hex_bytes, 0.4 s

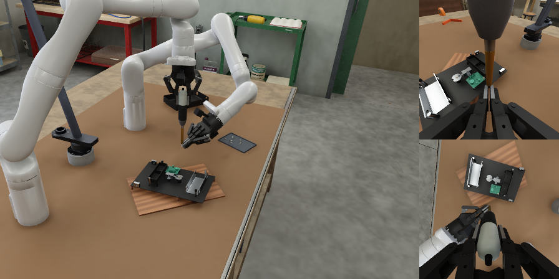R -64 523 1157, 1 100 -4, -100 1 3, 31. L -42 713 1168, -73 52 -44, -51 0 86, 2. Camera 829, 3 51 86, 100 -6 0

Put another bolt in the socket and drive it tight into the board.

800800800800800800C207FA800805800800800CDB
